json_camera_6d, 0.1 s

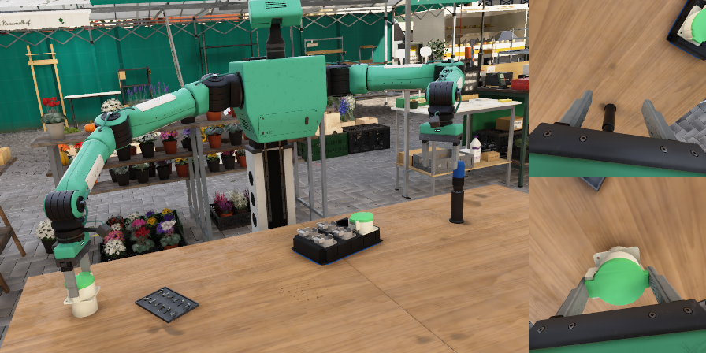R -466 269 1121, 7 96 27, 4 26 -96, 82. L 528 -38 1336, 8 96 26, -75 -12 66, 74. Base. Camera 600, -7 -96 -27
{"right": {"position": [-0.466, 0.269, 1.121], "rotation": [0.996, -0.083, 0.022, 0.043, 0.263, -0.964], "gripper": 0.082}, "left": {"position": [0.528, -0.038, 1.336], "rotation": [-0.661, 0.248, -0.708, -0.746, -0.119, 0.655], "gripper": 0.074}, "base": [0.000, 0.000, 0.000]}

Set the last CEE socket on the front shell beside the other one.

{"right": {"position": [-0.466, 0.248, 1.114], "rotation": [0.996, -0.083, 0.022, 0.043, 0.262, -0.964], "gripper": 0.072}, "left": {"position": [0.528, -0.038, 1.336], "rotation": [-0.662, 0.247, -0.708, -0.746, -0.119, 0.655], "gripper": 0.074}, "base": [0.000, 0.000, 0.000]}
